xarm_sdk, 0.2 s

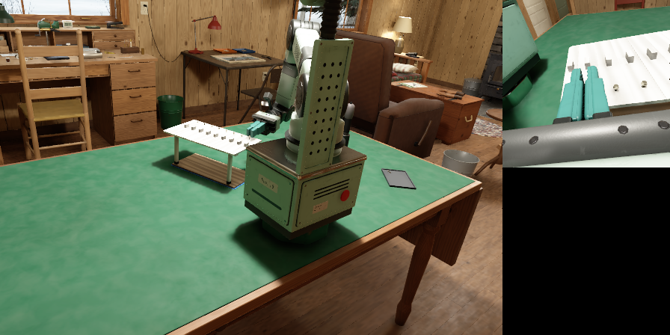R 342 -88 919, -33 93 -15, 94 33 2, 6. Camera -661 738 1392, 69 -58 -42, -61 -79 8
arm.set_servo_cartesian([341.7, -87.5, 918.7, 171.2, -81.4, 118.1])
arm.set_gripper_position(56)

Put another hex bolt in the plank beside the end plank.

arm.set_servo_cartesian([341.7, -87.5, 917.7, 171.1, -81.5, 118.2])
arm.set_gripper_position(0)
